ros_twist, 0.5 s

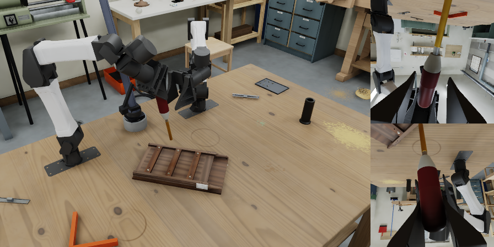R 238 -1 255, -4 77 -64, -98 -16 -13, 35. L 239 38 205, 18 -98 -12, 98 16 13, 55. Camera 1027 -464 782, -67 47 -58, 59 81 -2

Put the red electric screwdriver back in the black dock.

right_twist: {linear: {x: 0.000, y: 0.000, z: 0.000}, angular: {x: 0.00, y: 0.00, z: 0.00}}
right_gripper: {position: 0.030}
left_twist: {linear: {x: 0.009, y: -0.066, z: -0.004}, angular: {x: 0.01, y: 0.00, z: -0.01}}
left_gripper: {position: 0.052}
